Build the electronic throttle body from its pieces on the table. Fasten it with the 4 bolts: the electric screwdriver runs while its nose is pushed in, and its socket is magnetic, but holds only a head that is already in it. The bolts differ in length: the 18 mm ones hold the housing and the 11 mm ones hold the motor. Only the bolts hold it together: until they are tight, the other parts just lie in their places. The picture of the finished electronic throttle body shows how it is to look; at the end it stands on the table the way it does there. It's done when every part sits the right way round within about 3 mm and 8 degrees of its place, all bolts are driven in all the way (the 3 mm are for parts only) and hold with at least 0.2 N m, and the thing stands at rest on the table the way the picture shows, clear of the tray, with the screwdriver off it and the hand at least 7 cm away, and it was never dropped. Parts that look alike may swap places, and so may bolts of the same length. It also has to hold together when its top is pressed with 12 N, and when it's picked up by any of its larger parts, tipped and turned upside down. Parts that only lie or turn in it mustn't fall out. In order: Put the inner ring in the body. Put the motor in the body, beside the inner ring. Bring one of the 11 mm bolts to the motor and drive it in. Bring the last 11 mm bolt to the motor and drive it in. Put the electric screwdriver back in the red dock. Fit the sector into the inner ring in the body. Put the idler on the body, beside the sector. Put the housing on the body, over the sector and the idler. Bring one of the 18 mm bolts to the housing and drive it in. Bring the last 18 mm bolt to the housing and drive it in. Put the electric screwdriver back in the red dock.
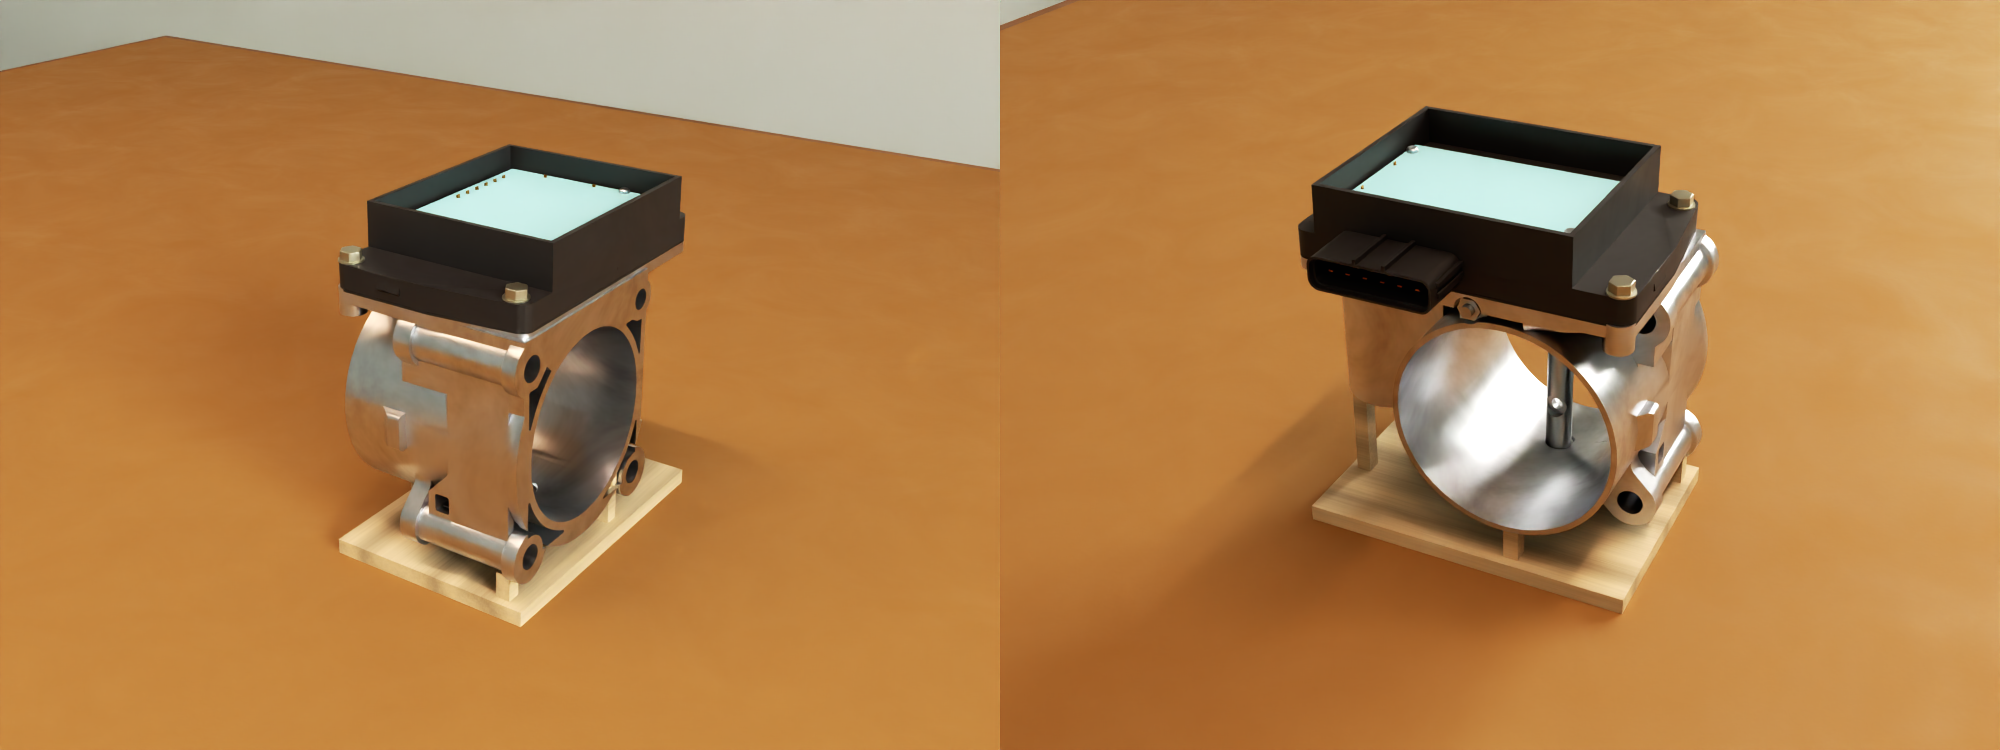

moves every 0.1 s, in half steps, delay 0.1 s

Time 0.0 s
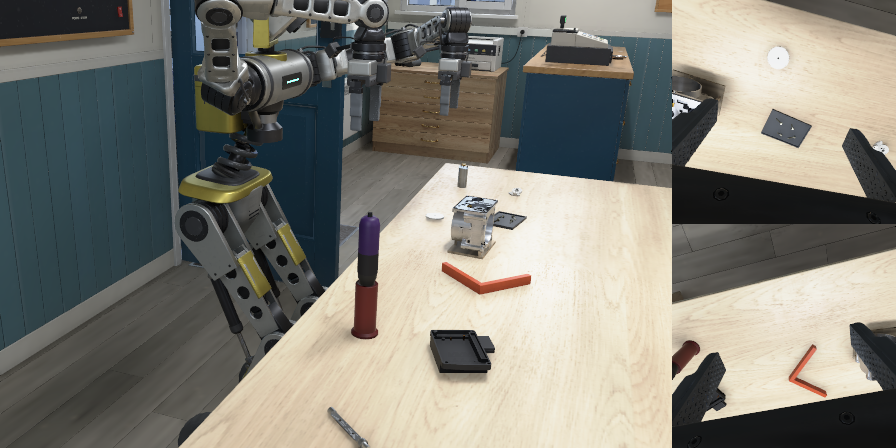C519 R517570602500600500535500594110e447511585 L574577687500600500535500594110e552543752

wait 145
R500494500 L500494500
R500480500e500480500 L500480500e500480500
R500462500e500460500 L500462500e500460500
R500450500e501446499 L500450500e501448501
R500446500e501442499 L500446500e501444501
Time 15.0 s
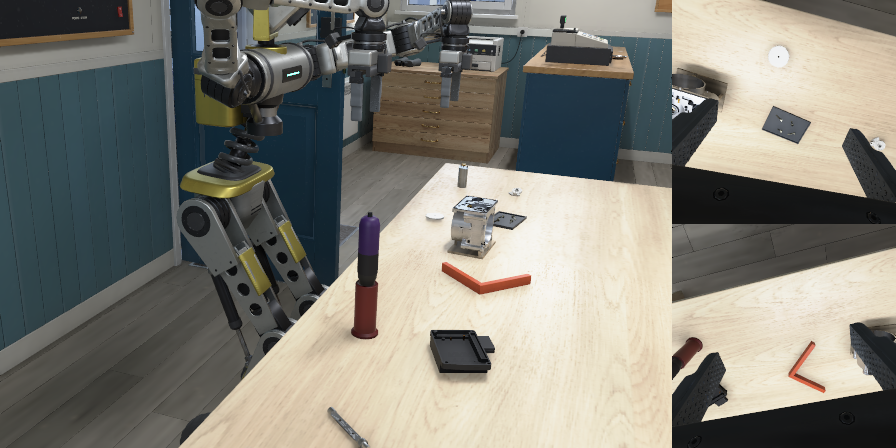C519 R517563602500600500535500594110e447504586 L574569687500600500535500594110e552535752

R500444500e500440497 L500444500e501442501
R500446500e500440494 L500446500e503444500
R500454500e502446493 L500454500e504452502
R500468500e502458490 L500466500e504466502
R500484500 L500484500
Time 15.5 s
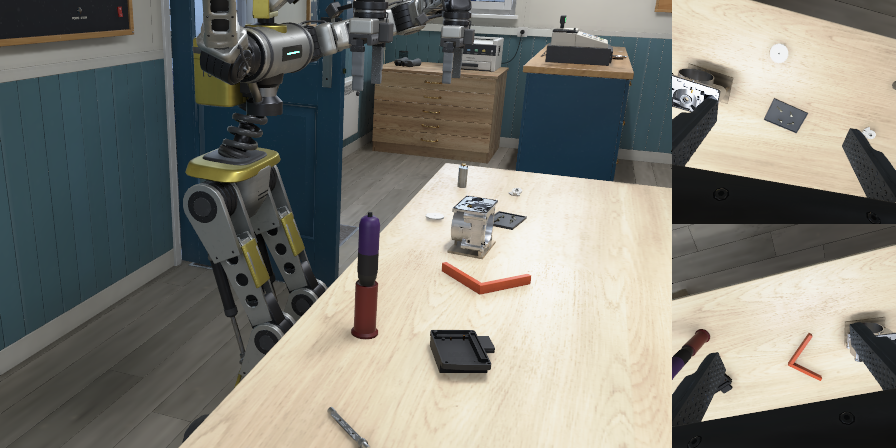C519 R517550602500600500535500594110e447491586 L574556687500600500535500594110e552522752

hold
hold
R500498500
hold
hold
hold
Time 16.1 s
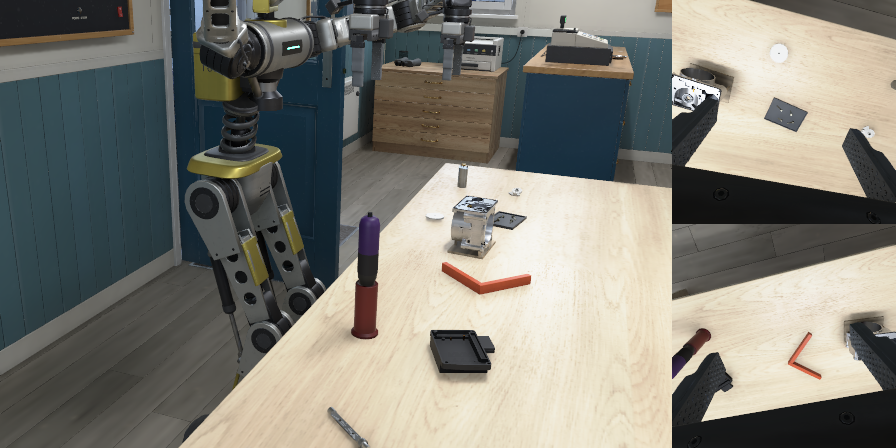C519 R517549602500600500535500594110e447490586 L574556687500600500535500594110e552522752

R499500499 L500500497 B500500497
R494500497500502500500 L499500493500502500500 B500500491
R488500492500504500500 L498500486500504500500 B501500484
R482500486500504500500 L495498477500504500500 B501500478
R481500485500506500500 L497500473500506500500 B501500471
R478500488500506500500 L496500474500506500500 B501500464
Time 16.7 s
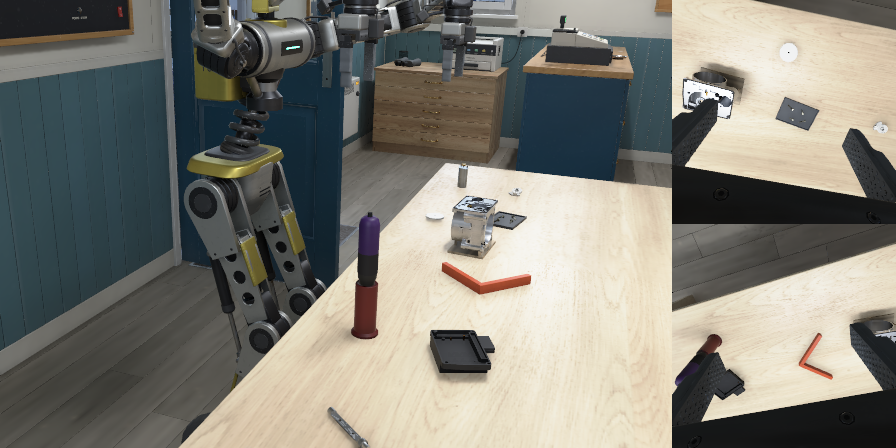C519 R509549596500600500543500590110e436491585 L573556676500600500542500591110e556521741

R478500490500506500500 L494500476500506500500 B502500458
R479500489500506500500 L494500476500506500500 B502500453
R481500491500506500500 L494500476500506500500 B502500447
R479500492500506500500 L491500478500506500500 B503500442
R481498493500504500500 L491500481 B503500437
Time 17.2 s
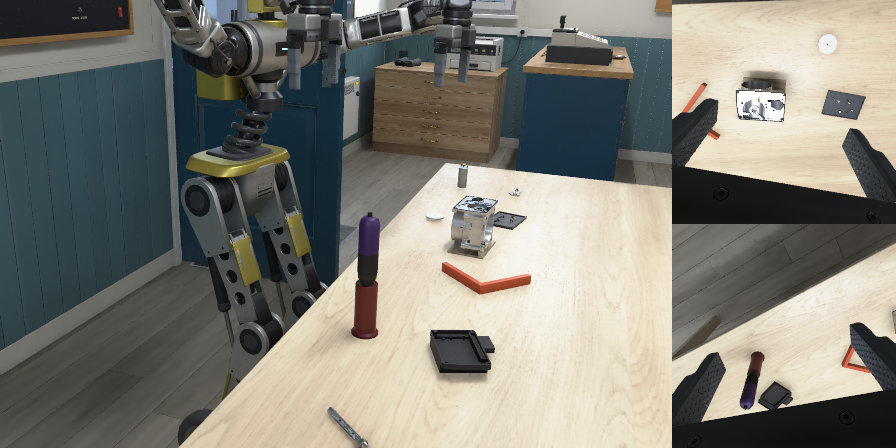C519 R485549585500600500563500578110e410494589 L566556648499600500562500578110e562521714

R482498495500504500500 L491500481499504499500 B503500433
R482500498 L491500484499504499500 B503500429
R483500499500504500500 L489498485500504500500 B503499425
R486500496 L491500487500504500500 B503499422
R487500498501504501500 L491500490500504500500 B503500420
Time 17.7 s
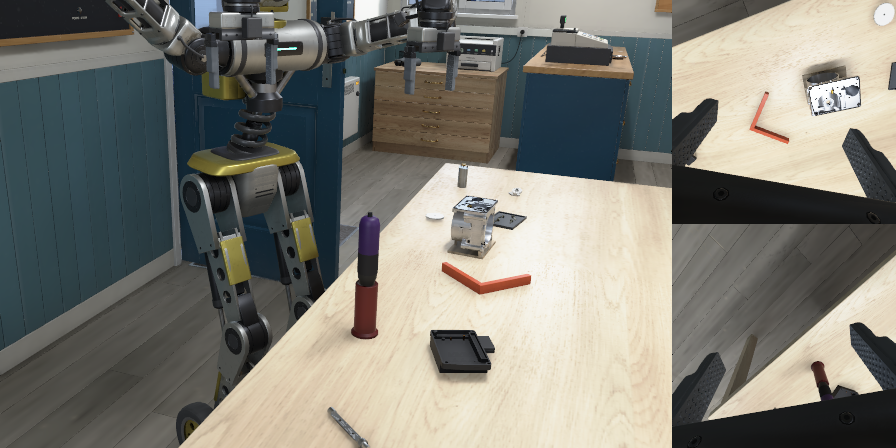C519 R451549578501600500583500555110e379496603 L546556614500600500583500556110e561521678

R491500502 L493500493 B503500418
R493500504499502501500 L496500496500502500500 B503500417
R493500501 L494500497 B504500416
R496500501500502500500 L494500497 B504500416
R499498501 B503499416
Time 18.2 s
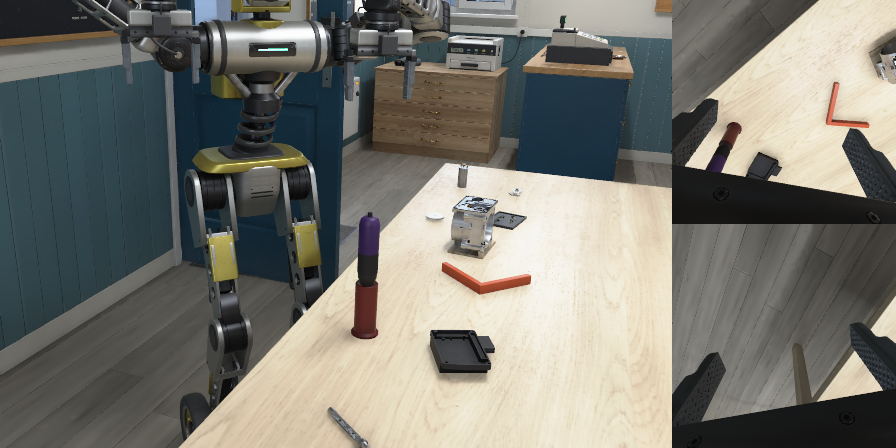C519 R413549584500600499597500525110e353497630 L515556586500600501597500525110e549521642

B503499417
R500500500 L500498503 B503500419
R506500497500498500500 L506500503 B503500421
R507500496 L510500502 B503500423
R507500496500498500500 L508500500500498500500 B503500426
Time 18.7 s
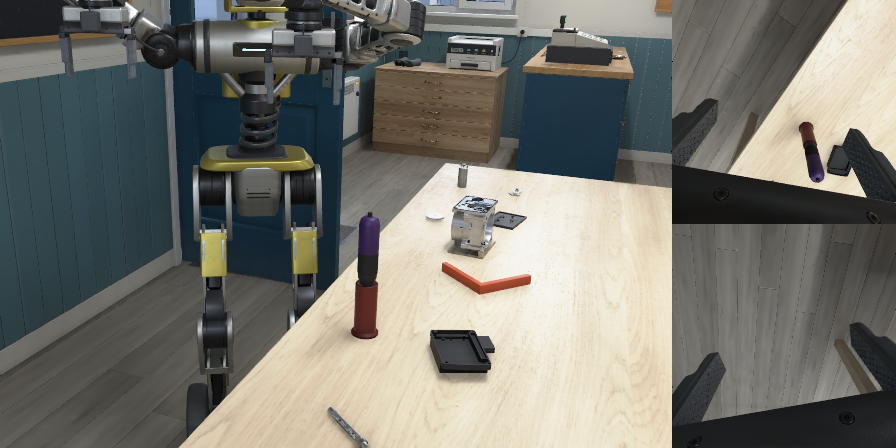C519 R382549599500600499600500494110e339497661 L480556570500600500600500494110e530521614

R507500493500498500500 L510500502 B503500430
R509498492500496500500 L514500504499496501500 B503500434
R510500491 L515500502499496501500 B503500438
R511500488500496500500 L517500501500496500500 B502500443
R509500486501496501500 L518500499500496500500 B502500449
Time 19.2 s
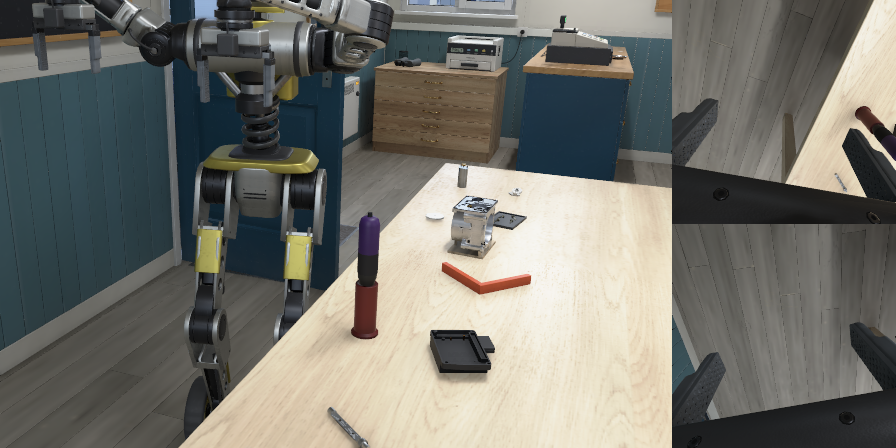C519 R362549616500600499596500471110e337495686 L451556566500600500596500472110e512521596

R512500486501496501500 L520500501500496500500 B502500455
R513500485500494500500 L521500500500494500500 B502500460
R512500484500494500500 L523500498500494500500 B501500466
R512498481500496500500 L523500498500496500500 B501500473
R514500479500494500500 L524500497500494500500 B501500480
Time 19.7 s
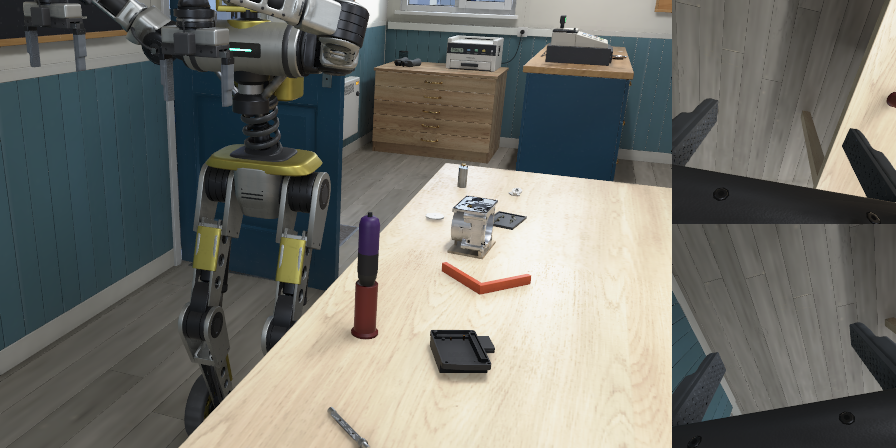C519 R354549626500600500592500461110e339493696 L437556566500600500592500461110e503521587

R514500479500494500500 L526500496500494500500 B501500486
R514500479500494500500 L526500496500494500500 B500500493
R514500479499494501500 L526500498500494500500 B503500498
R512500484500494500500 L524500497500494500500 B507500500
R508500488 L516500497 B509500500
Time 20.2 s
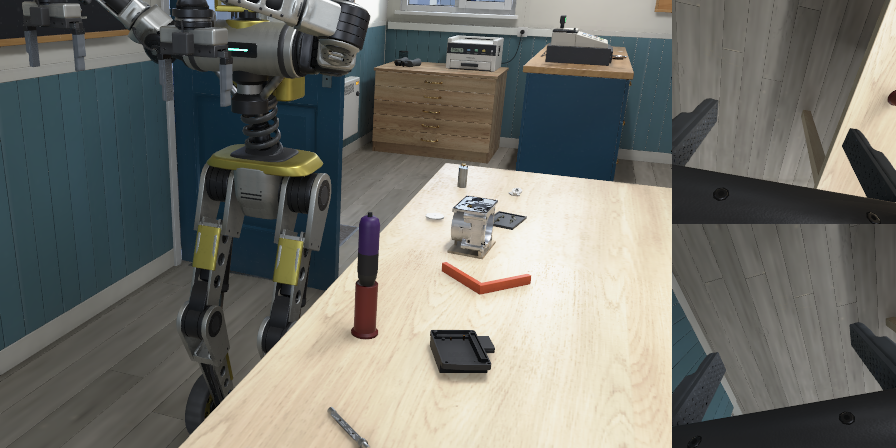C519 R356549623499600500593501463110e341490692 L440555565500600499593500463110e506522585

R503502492 L509500498 B506500501
R503500497 B503500504
R506498497499498501500 L510498502500498500500 B502500510
R509498489499496501500 L516500499500496500500 B504500517
R512500481500494500500 L523502495501494501500 B507500524
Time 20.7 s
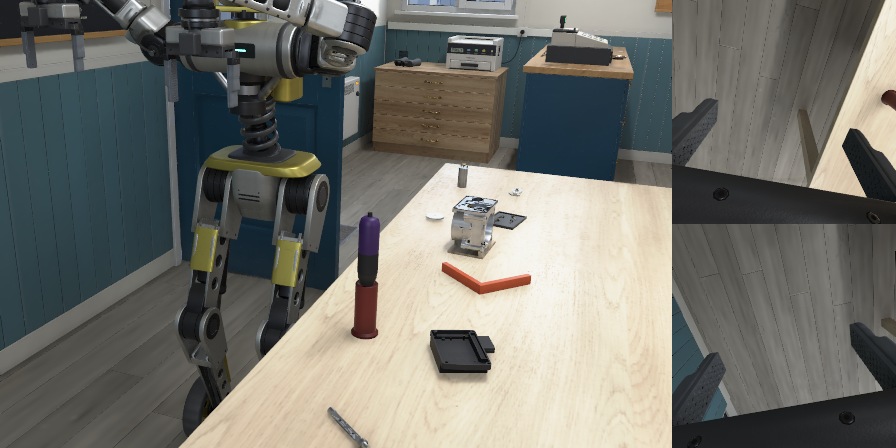C519 R357549616499600500594501467110e341490684 L444555562500600500594500467110e510522584

R515500478500494500500 L524502497501494501500 B509500530
R517502480500494500500 L526500498500494500500 B511500537
R516500482500494500500 L525500501500494500500 B513500543
R516500482500494500500 L525500501500494500500 B514501548
R516500485500494500500 L524502503501494499500 B516501554
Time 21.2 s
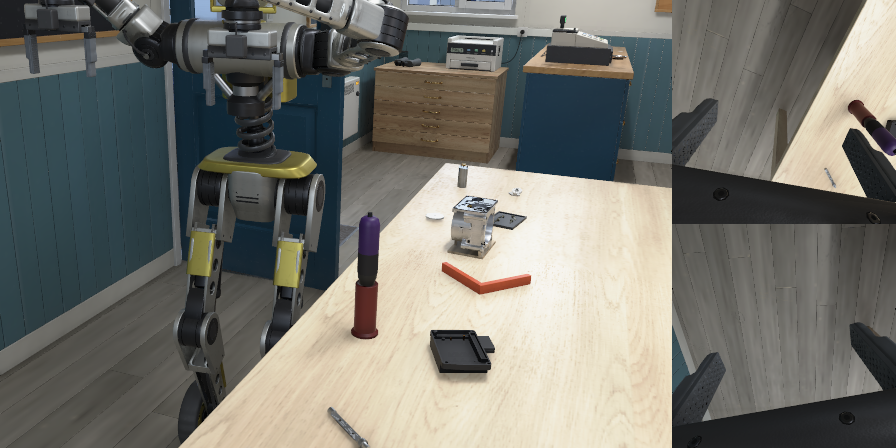C519 R371549594499600500599501486110e344488657 L466555557499600500599501486110e529523590

R516500488500496500500 L522500504501494499500 B517501559
R516500488500496500500 L520500504500496500500 B518501564
R515500489499496499500 L518500505500496500500 B520501568
R515500492499496499500 L519500507500496500500 B521501572
R512500492500496500500 L515500505500496500500 B522502575
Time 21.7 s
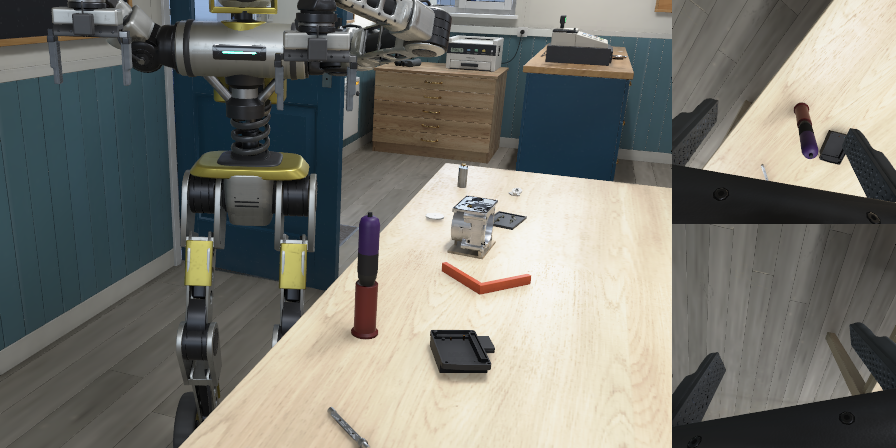C519 R397549565500600499599500514110e355488618 L499556557500600500599500515110e552524605

R513500494500496500500 L514500506 B522502578
R513500496500496500500 L511500506500498500500 B523502580
R509500498 L508500506 B524502582
R506500497500498500500 L505500506500498500500 B524502583
R507500499 L504500504 B524501584
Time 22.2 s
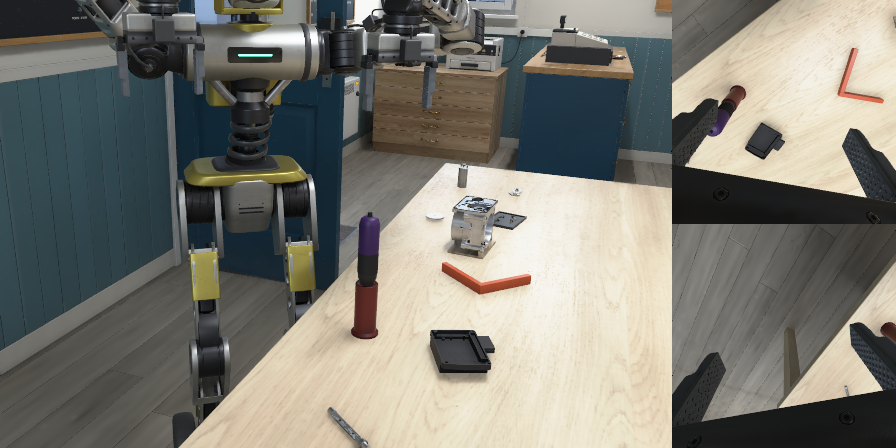C519 R437549542500600500589500546110e381487578 L536555567500600500589500546110e571524629

L503500503500498500500 B524501584
B524502583
B524502582
B524502581
R497500500 L499500499 B523502579
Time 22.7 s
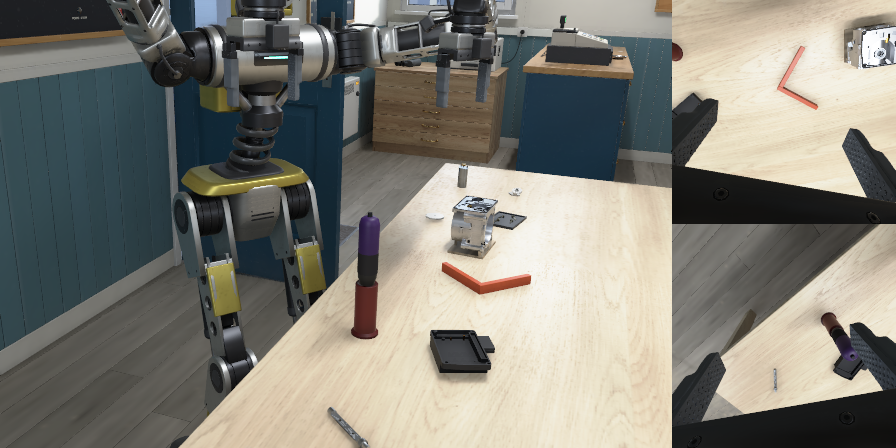C519 R481549532500600500570500572110e416487549 L567556587500600499569501572110e581524657

R494500500500502500500 L497500494501502499500 B522502576
R490500498 L496500493e498490491 B521501573
R489500497500502500500 L495498488500502500500 B520501569
R487500495499504499500 L494498487500504500500 B519501565
R487500495499504499500 L496500487500504500500 B517501560
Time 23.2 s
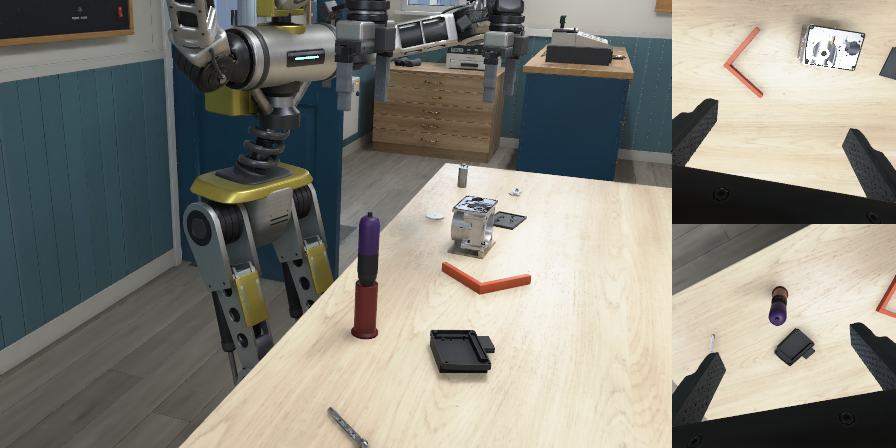C519 R518549534500600500549500587110e450487533 L587555609500600500548500588110e581523679

R486498494500504500500 L498500486500504500500 B516501556
R485498492500504500500 L497500481500504500500 B515501550
R485500489500504500500 L497500479500504500500 B513500544
R484502488500504500500 L497500479500506500500 B511500538
R481500488500506500500 L497498479500506500500 B509500533
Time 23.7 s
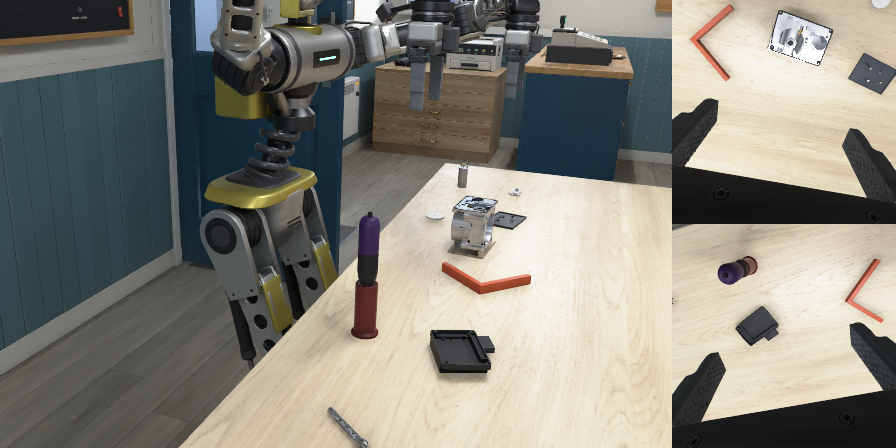C519 R541549539500600499535500594110e472488526 L597556624500600500534500594110e579523691

R479498489500506500500 L497498479500506500500 B507500526
R481500488500506500500 L497500476500506500500 B506500519
R479500486500506500500 L497500473500506500500 B504500512
R481500485500506500500 L500500473500506500500 B502500506
R481500485500506500500 L498500474500506500500
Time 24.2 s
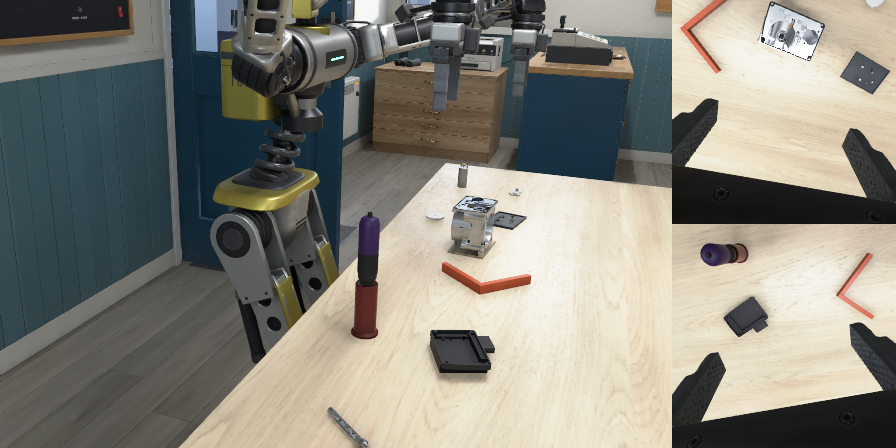C519 R546549540500600499533500595110e476489523 L601555626500600500532500595110e579522691

R482500489500504500500 L498500480
R489500494500502500500 L498500486499502499500
R496500496500502500500 L499500493
hold
hold
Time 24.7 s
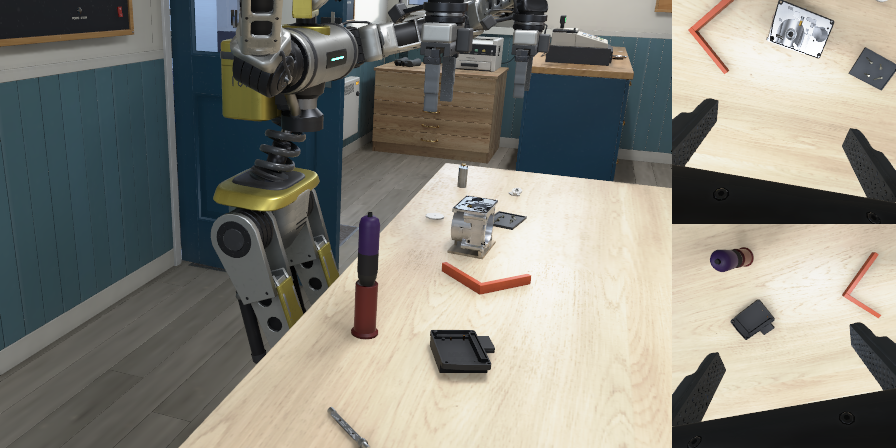C519 R543549537500600500536500593110e473490522 L600555622500600500535500594110e579522688

hold
hold
hold
L500500500
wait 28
R501500501501502499500
R504500502504508496500
R507500505510514493500
R511500506516520491500
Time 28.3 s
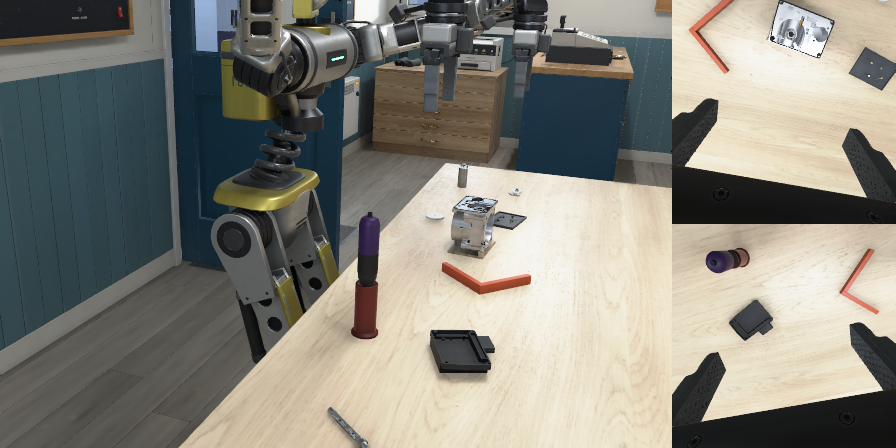C519 R544549538503600503541496591110e472491521 L600555622500600500535500594110e579522688

R515500505520528490500e486506494
R521496508525536486500
R526492508531544483500e478512490
R531488507539550484500
R537482502545556484500e472520484
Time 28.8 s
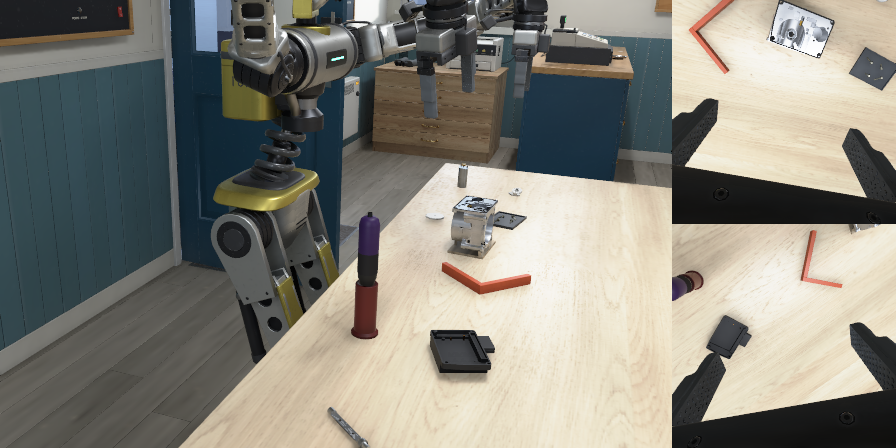C519 R550548540521594525568467566110e467494518 L600555622500600500535500594110e579522688

R541474495552564483500
R547466487557570483500e467526484
R551460476566574483500
R551452461573578485500e465534483
R550448442583582487500
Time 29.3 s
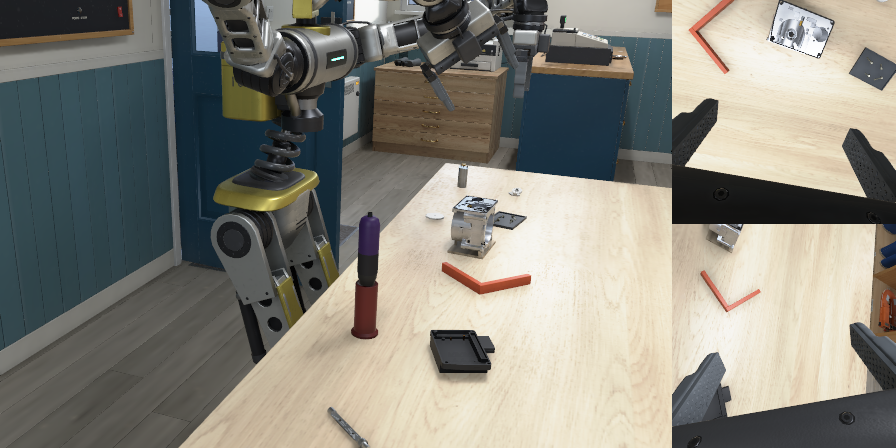C519 R563538534560566546579440484110e459502513 L600555622500600500535500594110e579522688

R546446420593584489500e465542483
R540450399603584488500
R530456378610584487500
R516468356618584487500
R499486341627582485500
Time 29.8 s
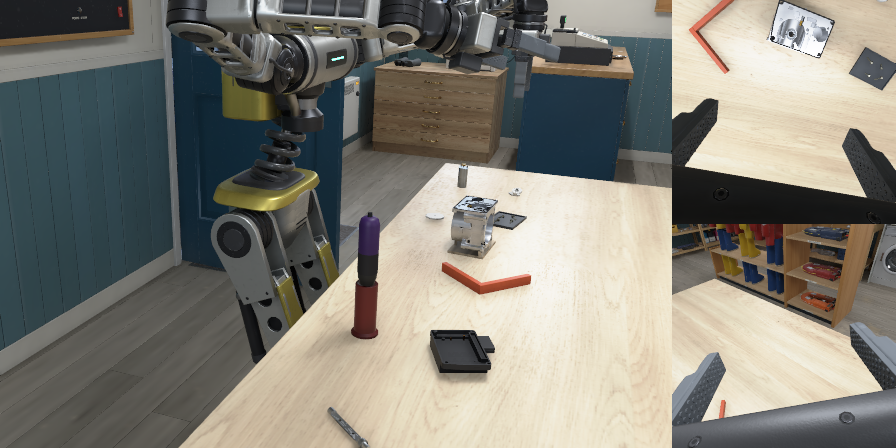C519 R572526505596519523523501403110e450515509 L600555622500600500535500594110e579522688

R483506332628580481500
R467526336629578478500
R455540349623574475500
R449546376612568474500
R449546405596558478500e489532499
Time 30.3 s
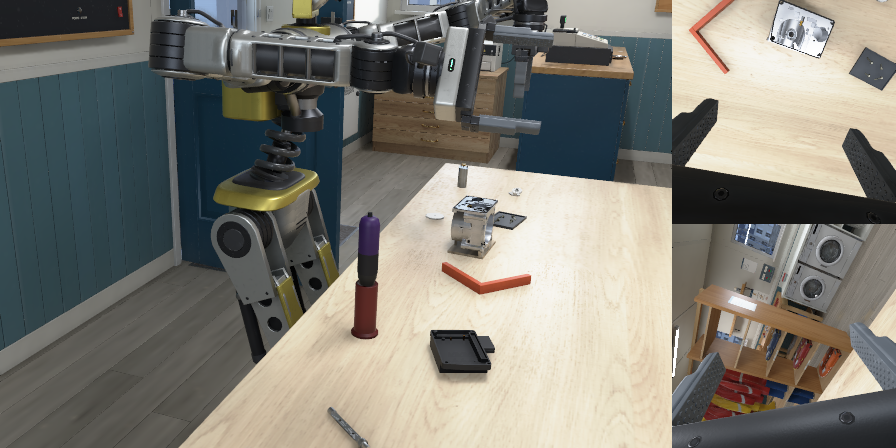C519 R563533464592506462481593468110e444528507 L600555622500600500535500594110e579522688

R452546433585550480500
R454550452576546482500e494524500
R458554468573544485500
R464560484573540488500e502522496
R465564494570540491500
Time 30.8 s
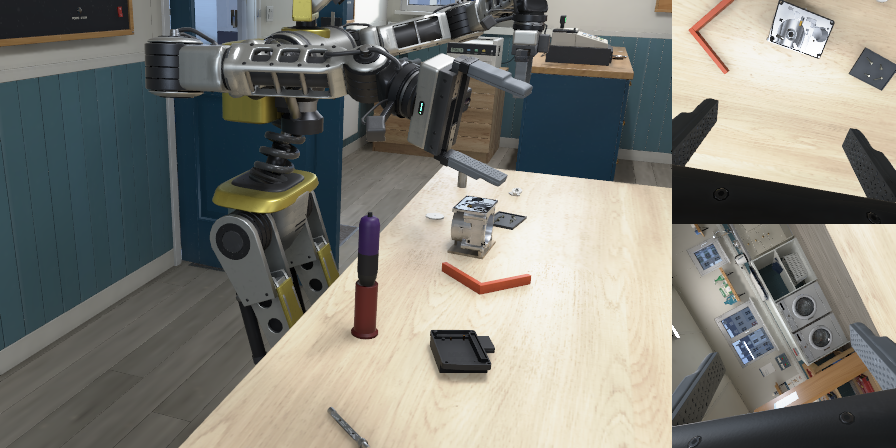C519 R551548452573532439499589545110e443534507 L600555622500600500535500594110e579522688

R463566498567542493500
R458568498567544499500
R448564493565548500500
R438560491563552505500
R431552490558554507500e517512495
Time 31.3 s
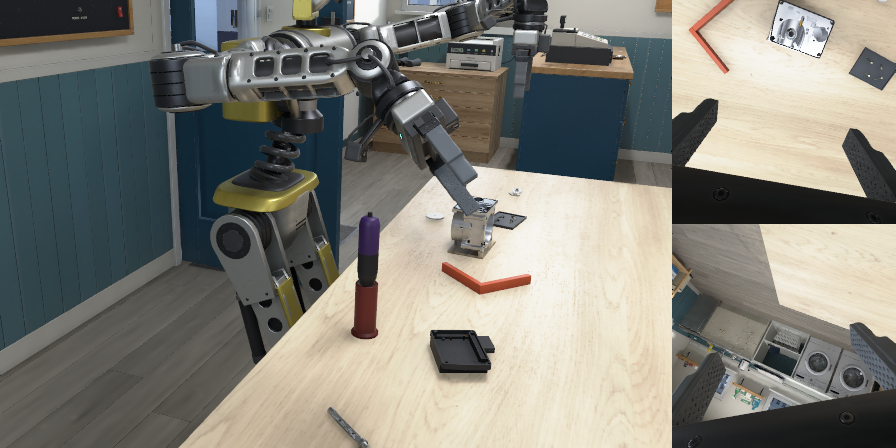C519 R538565450547568444531547583110e446539506 L600555622500600500535500594110e579522688

R428546492553552511500e517504495
R428536495549550512500e517502495
R433530501546546512500 Le499506499
R439522507540542512500e517504495
R444516513538538512500 Le499506499
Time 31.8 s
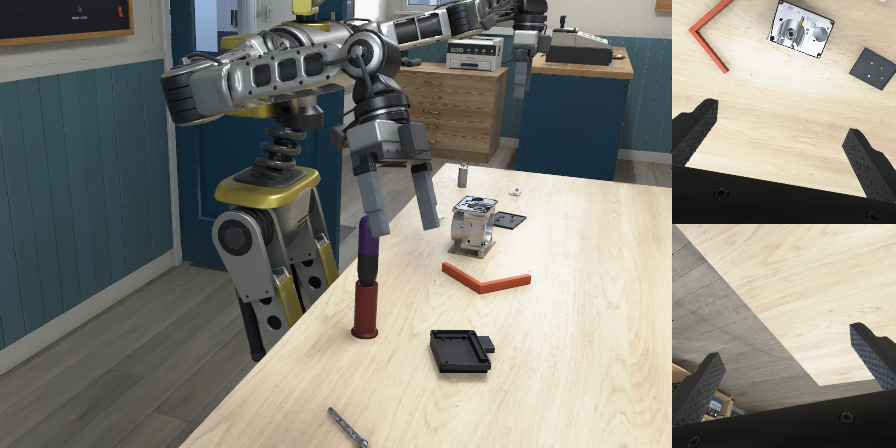C519 R520575450517593467565514575110e450542504 L600556622500600500535500594110e579521688

R447504513533534510500e510486496
R458510519532528511500 Le499506499
R464498517526526511500e509486498
R469502520522520510500 Le499506499
R475494514518516505500e504488499
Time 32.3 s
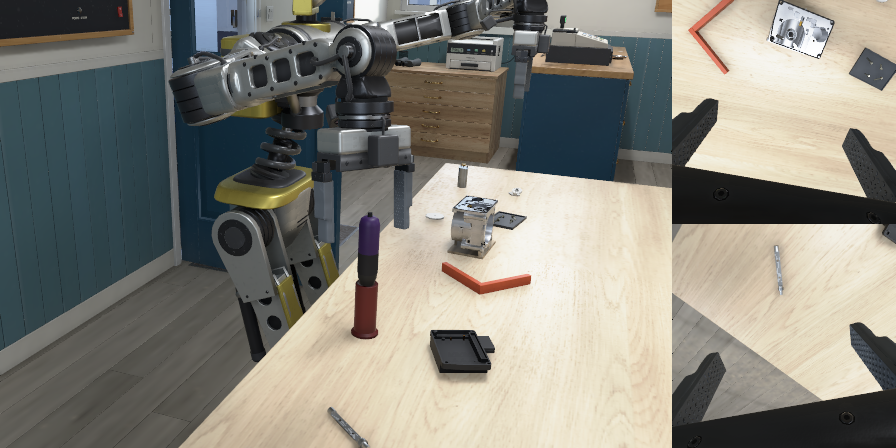C519 R509575454503599490582503557110e453541504 L600555622500600500535500594110e579521688

R482500513517512506500 Le499508499
R488496508511510503500e504488499
R493500507507506502500 Le499506499
Re497488500
R499504501501500501500 Le499506499
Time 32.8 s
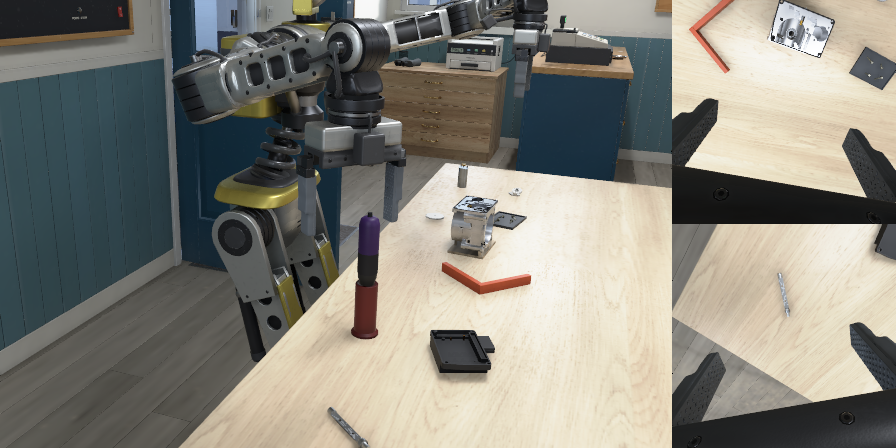C519 R506575457500600500586500550110e455541503 L600556622500600500535500594110e579521688

Re497490500
Le499506499
R500496500e497490500
Le499508499
Re497490500
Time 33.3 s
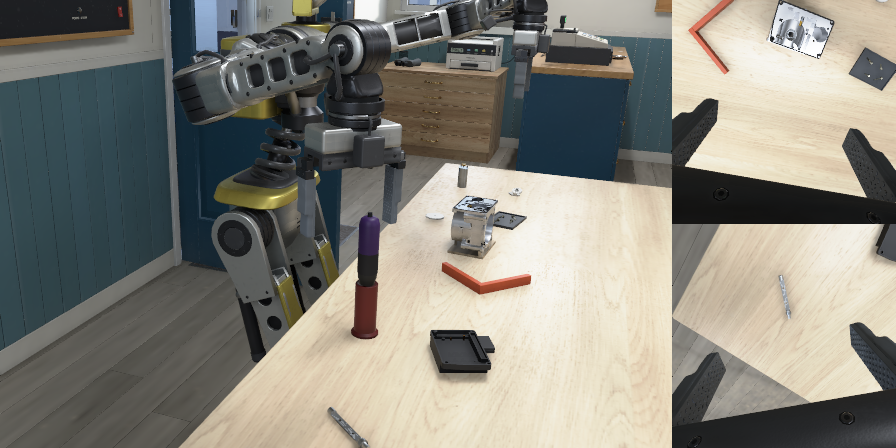C519 R506575457500600500586500550110e455541503 L600555622500600500535500594110e579521688

Le499506499
Re496490501
hold
hold
R500510500500500500496
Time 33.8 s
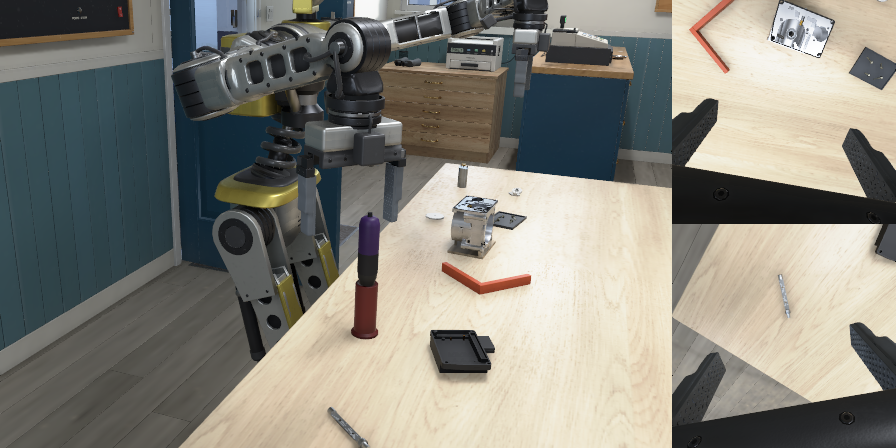C519 R506575457500600500586500550110e454539503 L600555622500600500535500594110e579521688

R500524500
R500548500500500500492
R500574500
R500592500500500500492
R500600500
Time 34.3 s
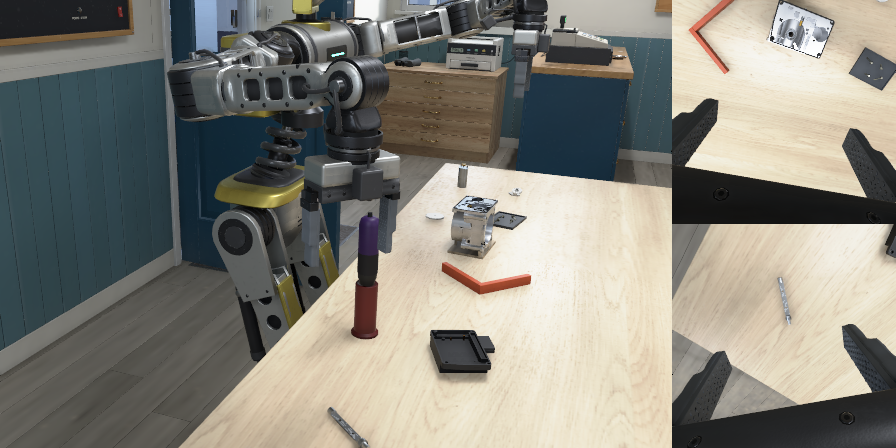C519 R506591457499600500586501550090e452541504 L600555622500600500535500594110e579521688

R500602500500500500491
R500602500
R500604500500500500492
R500604500
R499600499499500499497
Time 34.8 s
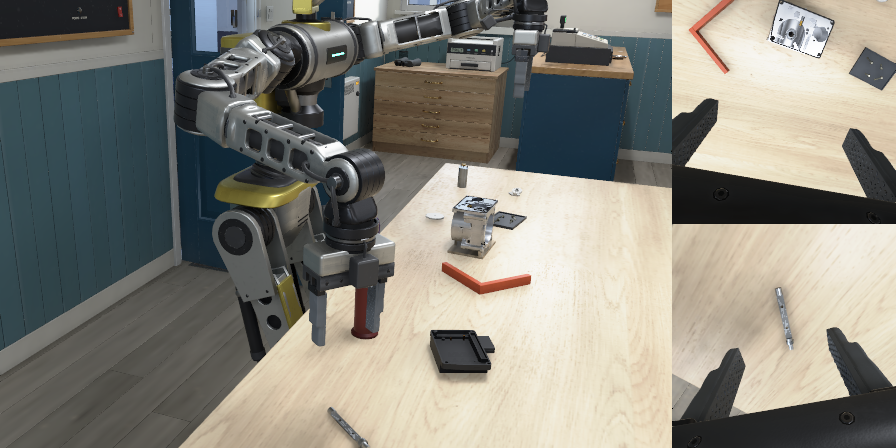C519 R506619457499600500586501550073e454547504 L600555622500600500535500594110e579521688

R499588499
R500574500
R500552500
R500530500
R500512500
